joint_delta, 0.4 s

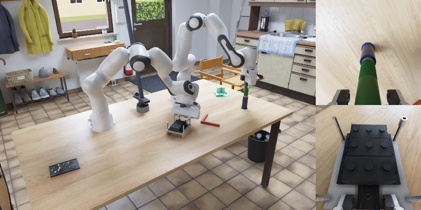R joints 42 47 26 99 -56 87 -23, 403 72 57, 38 -68 -62, -87 -49 1, 37. L joints -18 3 -18 139 1 38 23, 453 647 188, 0 0 -100, 87 -50 0, 49. Camera 1548 -870 845, -76 50 -41, 56 83 -3

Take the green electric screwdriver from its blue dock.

L500503500497500503501460
